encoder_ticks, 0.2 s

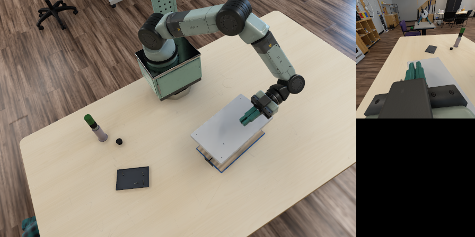R joints -35 62 -6 77 -55 93 136, 506 58 244, 5 -97 -26, -99 -8 12, 6. Camera 894 -322 1084, -53 18 -83, 49 86 -13
1649,2751,1979,2927,1423,3111,3592,6

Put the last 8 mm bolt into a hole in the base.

1579,2805,1962,2895,1421,3156,3667,0
